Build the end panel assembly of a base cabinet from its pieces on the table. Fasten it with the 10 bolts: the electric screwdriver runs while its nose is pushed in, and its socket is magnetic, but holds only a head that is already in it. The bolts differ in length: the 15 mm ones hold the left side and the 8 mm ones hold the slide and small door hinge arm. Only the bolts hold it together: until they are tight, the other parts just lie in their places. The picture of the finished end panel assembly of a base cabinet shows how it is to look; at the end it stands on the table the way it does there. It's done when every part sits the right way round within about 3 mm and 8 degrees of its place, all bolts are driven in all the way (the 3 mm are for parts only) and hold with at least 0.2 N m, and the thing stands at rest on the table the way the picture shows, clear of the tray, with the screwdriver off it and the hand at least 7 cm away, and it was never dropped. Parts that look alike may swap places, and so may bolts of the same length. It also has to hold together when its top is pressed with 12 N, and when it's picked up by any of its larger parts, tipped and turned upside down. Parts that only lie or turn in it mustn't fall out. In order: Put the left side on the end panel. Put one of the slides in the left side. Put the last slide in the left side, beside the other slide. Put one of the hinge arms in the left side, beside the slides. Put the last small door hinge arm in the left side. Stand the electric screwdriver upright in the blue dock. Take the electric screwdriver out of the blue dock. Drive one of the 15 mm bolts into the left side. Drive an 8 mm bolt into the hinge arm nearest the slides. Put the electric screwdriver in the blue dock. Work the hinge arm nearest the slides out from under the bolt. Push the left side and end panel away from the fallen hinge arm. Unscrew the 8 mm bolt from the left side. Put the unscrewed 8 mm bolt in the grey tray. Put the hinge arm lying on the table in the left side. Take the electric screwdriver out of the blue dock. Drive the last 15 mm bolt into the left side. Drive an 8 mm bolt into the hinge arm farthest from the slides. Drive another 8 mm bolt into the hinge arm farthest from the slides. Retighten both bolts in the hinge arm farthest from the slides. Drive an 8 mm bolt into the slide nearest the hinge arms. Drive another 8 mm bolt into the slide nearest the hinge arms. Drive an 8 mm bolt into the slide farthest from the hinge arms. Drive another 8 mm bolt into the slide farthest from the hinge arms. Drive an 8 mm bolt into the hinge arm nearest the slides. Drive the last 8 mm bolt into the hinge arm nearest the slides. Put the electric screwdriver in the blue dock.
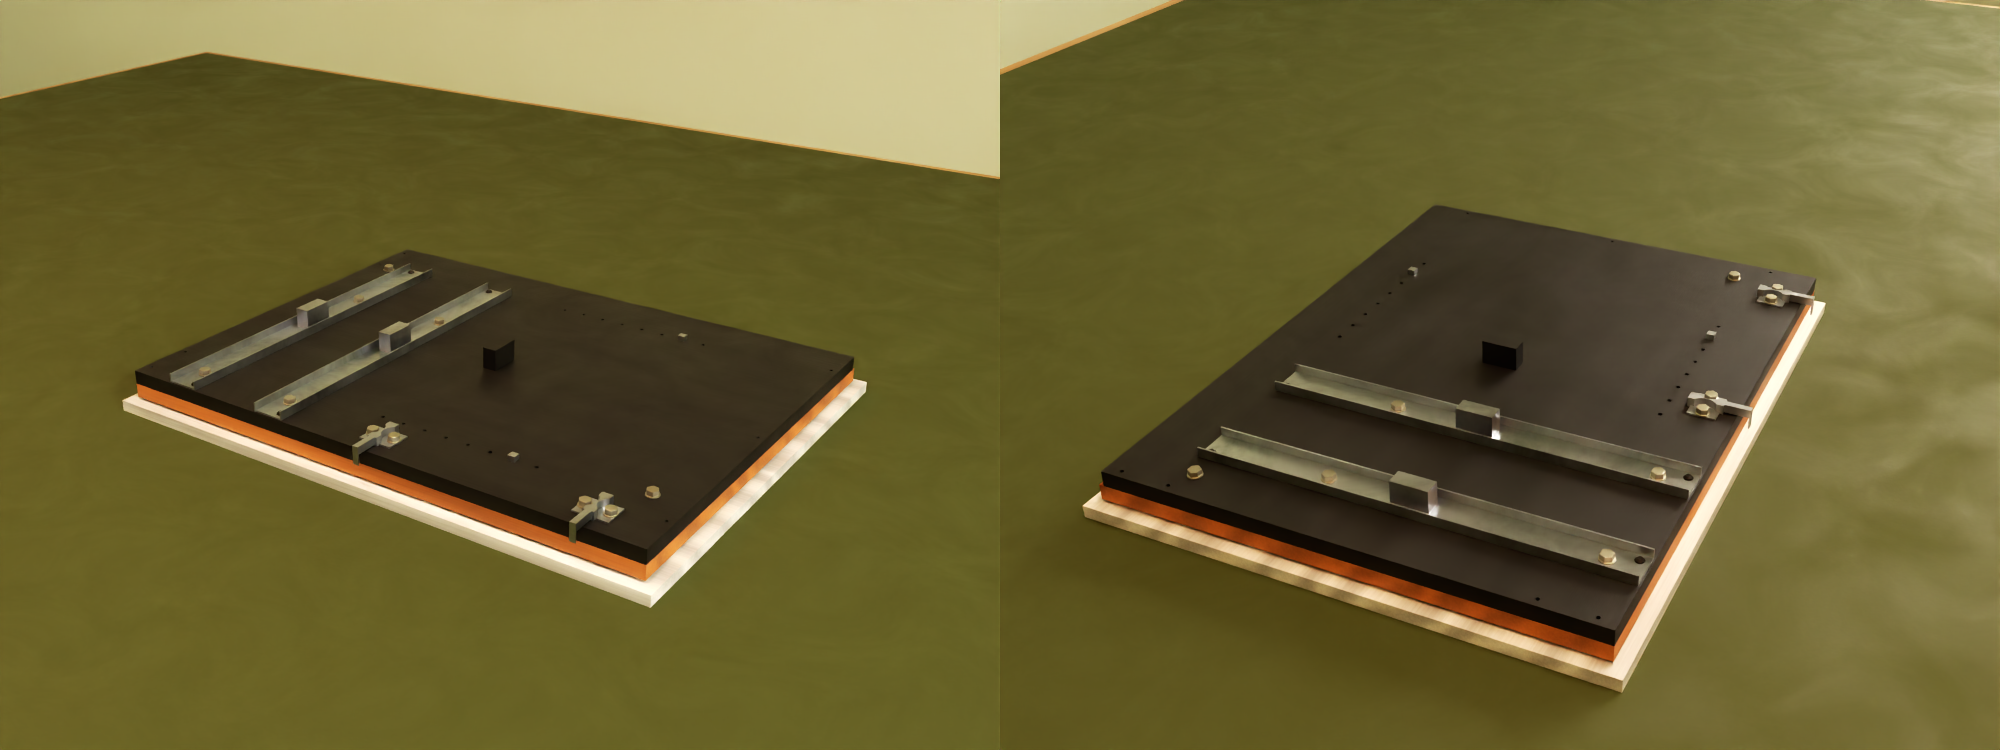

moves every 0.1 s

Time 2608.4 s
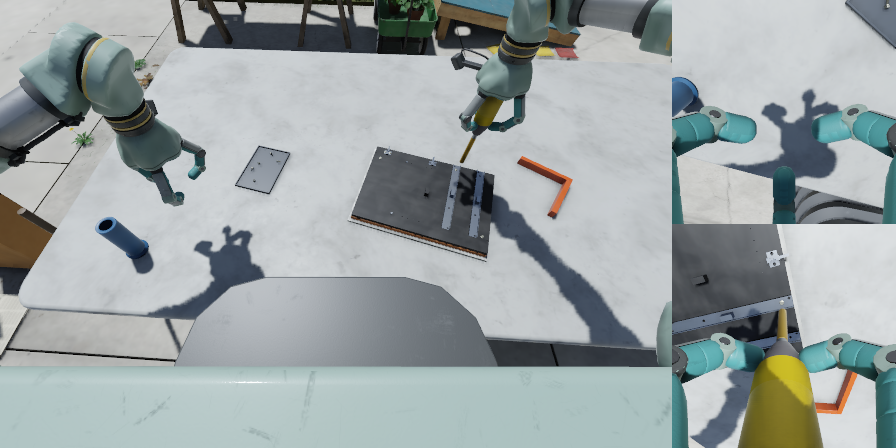C559 R579607378503600500589498546028t500476632i519510632m481510632e603533314 L425611341500600499568500573044t500530633i526485633m474485633e376567293 E500559

L514510521501447501500e518504520
L514509521501448501500e518502520
L514509522500448500500
L514509521500447500500e519503519
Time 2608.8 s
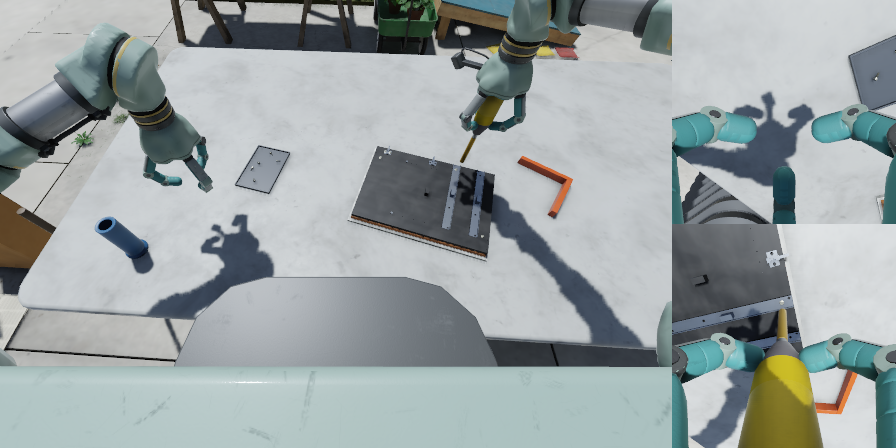C559 R579606378503600500589498546028t500476632i519510632m481510632e603533314 L429615348499600499513501599044t500530633i526485633m474485633e381568299 E500559

L514510521500447500500e520504518
L514509521501447500500e520501518
L514509521501447500500e520501518
L514509522501447500500e521501518
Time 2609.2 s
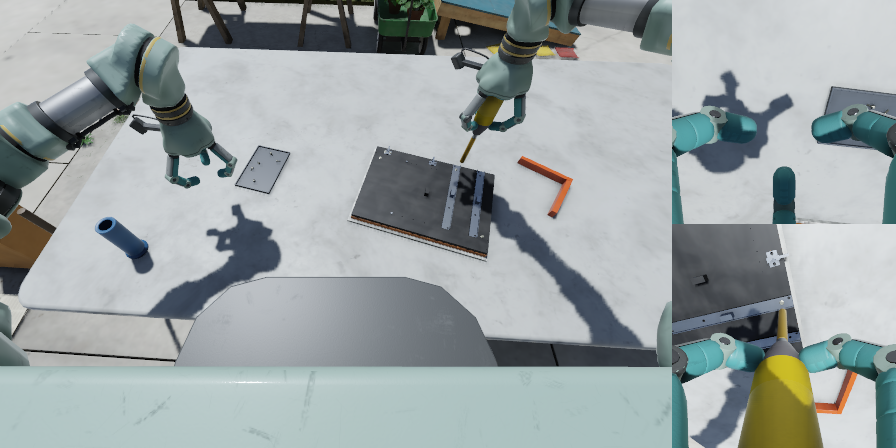C559 R579606378503600500589498546028t500476632i519510632m481510632e603533313 L433618354500600499466501594044t500530633i526485633m474485633e386568304 E500559

L514509521500447500500e522501518
Rt501522484 L515509521500447500500
L515510521500447500500e524503517
L514510521501447500500e524502517
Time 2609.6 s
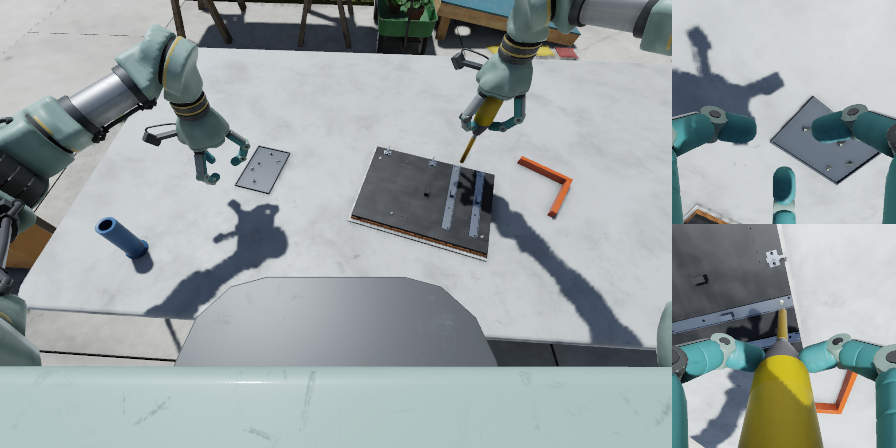C559 R579607378503600500589498546028t500476632i519510632m481510632e603533313 L438621362500600499417501556044t500530633i526485633m474485633e393569309 E500559

L514510521501447500500
Ri476482477 L514510521501447500500e525502516
L514510521500448500500
L513512520500450500500e526501516
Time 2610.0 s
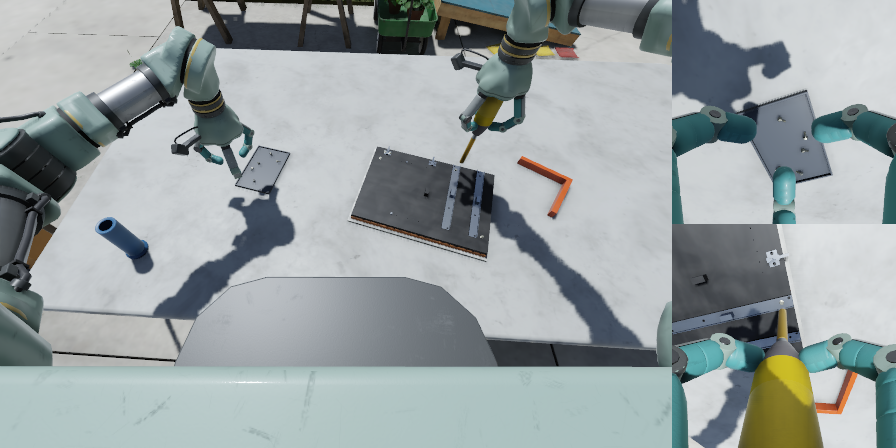C559 R579607378503600500589498546028t500476631i519510632m481510632e603533313 L443625369500600499400500504044t500530633i526485633m474485633e399570313 E500559

L513514518500453500500
L510520515500460500500e523506511
L508524512501467500500
L505527508501477500500
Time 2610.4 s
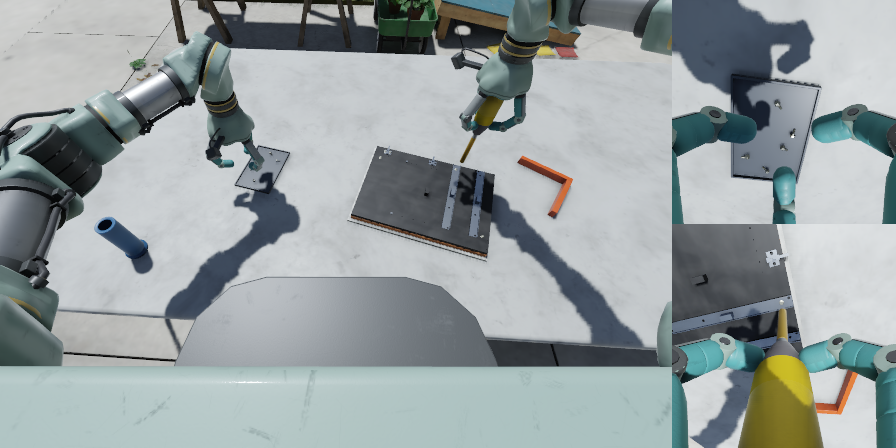C559 R579606378503600500589498546028t500476631i519510632m481510632e603533313 L446629374501600499407500464044t500530633i526485633m474485633e406571316 E500559

L503526505501485500500
L501522502
Rm522487482 L501517501
hold
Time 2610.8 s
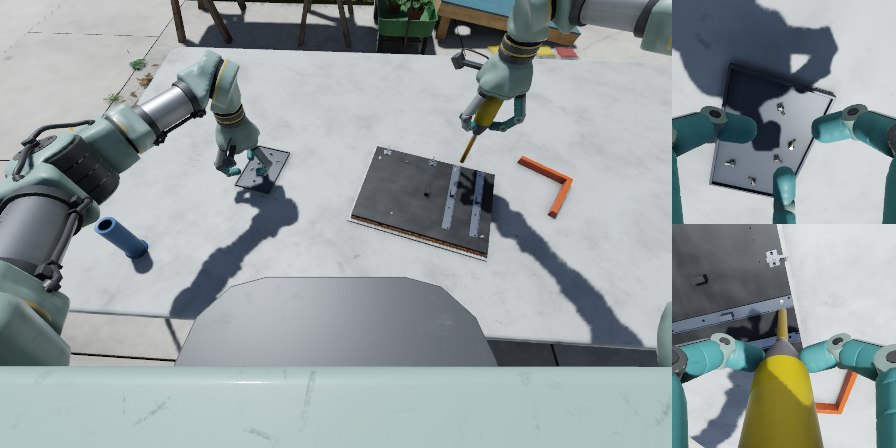C559 R579606378503600500589498546028t500476631i519510632m481510632e603533313 L447638376501600499414500449044t500530633i526485633m474485633e409576316 E500559

hold
Rt501521485
hold
hold
Ri475482477
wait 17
Rt501522484
hold
hold
hold
L499499499t500497500i496503500m504502500
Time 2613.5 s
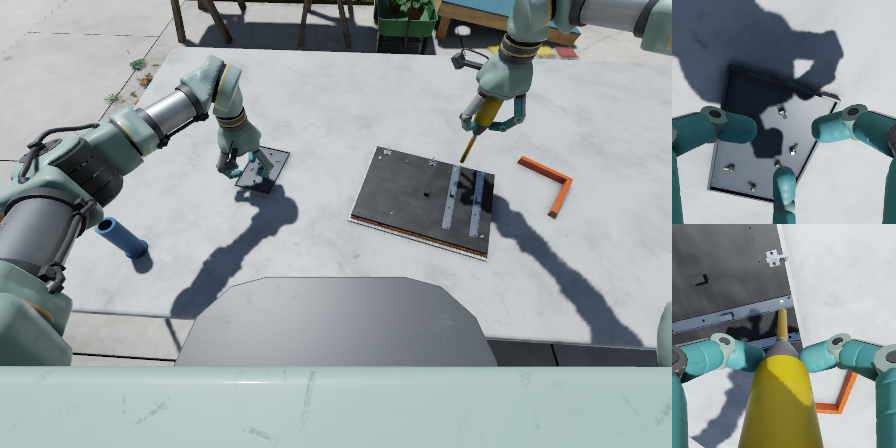C559 R579606378503600500589498546028t500476631i519510632m481510632e603533313 L447640376500600499414500449044t500530633i526485633m474485633e409577316 E500559

Rt501521485i476482478 L499500499
L500501498t500494500i491505500m509505500
Ri475482477 L500503498t500495500i496502500m504503500
Rt501522484 L500504498t500490500i492504500m508505500
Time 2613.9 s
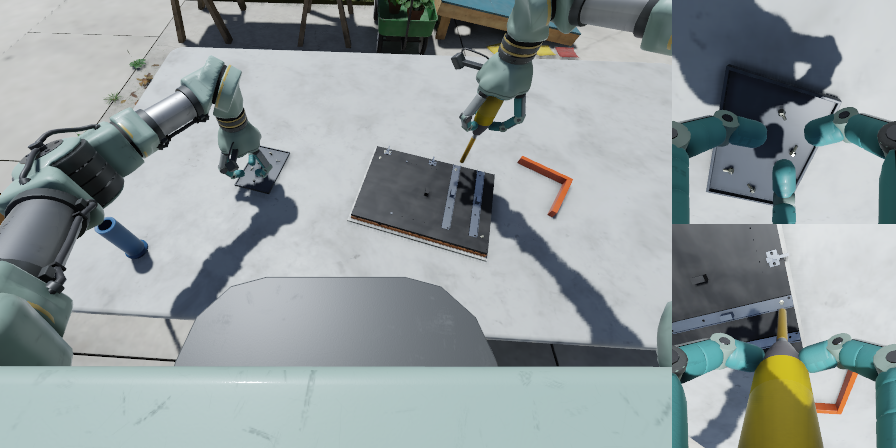C559 R579606378503600500589498546028t500476632i519510632m481510632e603533313 L447640376501600499414500449029t500524633i519489633m481489633e409577316 E500559

L499505498t500490500i495502500m505503500
L499506498t500490500i496503500
L500507498t500498500i495503500m505502500
Rt501521485i476482478 L501508498t500497500m504502500
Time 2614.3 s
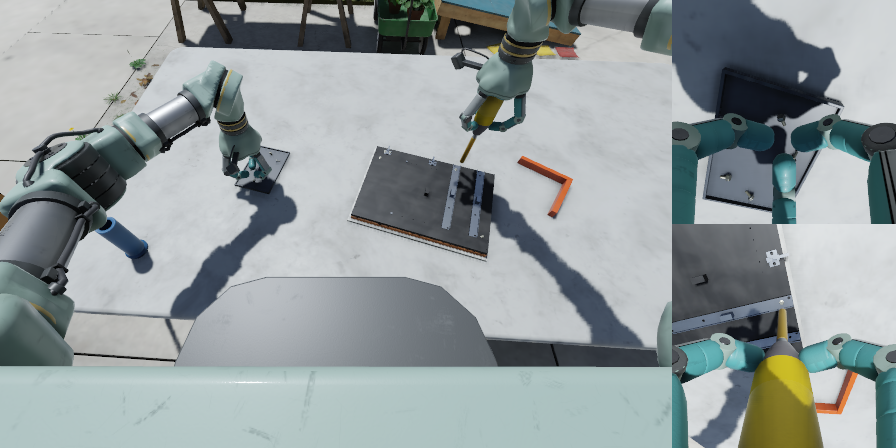C559 R579606378503600500589498546028t500476631i519510632m481510632e603533313 L447643376500600499414500449015t500515633i514492633m486492633e410578316 E500559

L501508498t500498498i495503497m505503497
Ri475482477 L500507498t500490493i487507490m513508490
Rt501522484 L500505499t500485489i481511483m519511483
L500503499t500488492i485508488m515509488
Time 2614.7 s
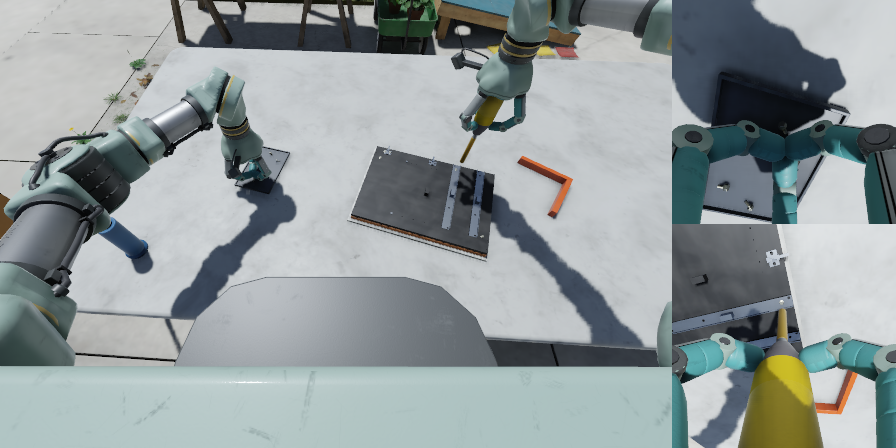C559 R579606378503600500589498546028t500476632i519510632m481510632e603533313 L448645376500600499414500449000t500508628i506497628m494497628e410580315 E500559

Lt500504504i505497505m495497505
Rt501521485i476482478
hold
Ri475482477 Lt500502502
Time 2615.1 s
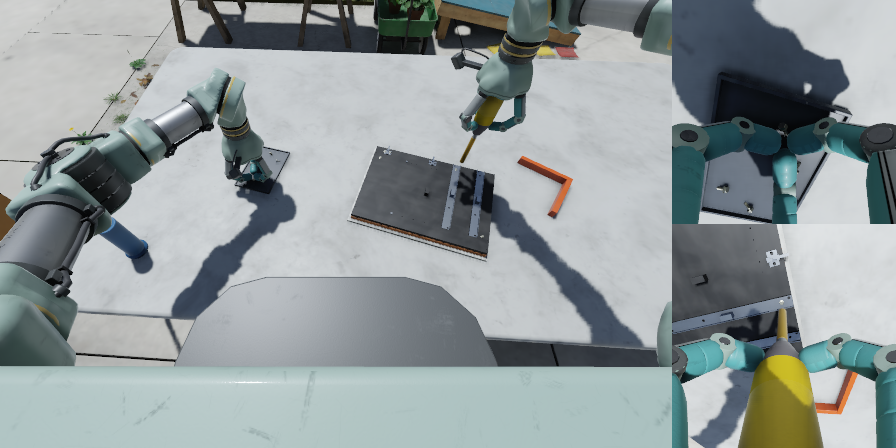C559 R579606378503600500589498546028t500476632i519510632m481510632e603533313 L448646376500600499414500449008t500512632i511494632m489495632e411580315 E500559

Rt501522484
Lm500499500
hold
Rt501521485i476482478
hold
L499500499
Rt501522484i475482477
L499501499
L499502498
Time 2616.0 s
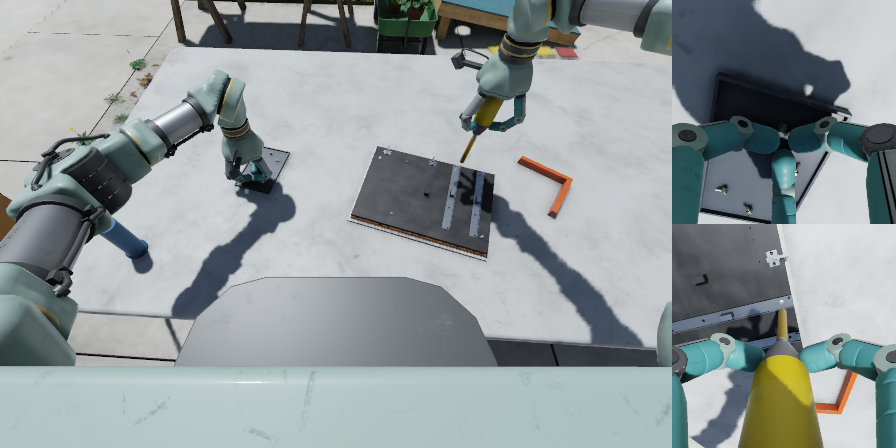C559 R579606378503600500589498546028t500476631i519510632m481510632e603533313 L448646376500600499414500449009t500512633i511494632m489494632e411580315 E500559

Rt501521485i476482478 L499502498
L500502498
L500502499
Rt501522484i475482477 L500502499
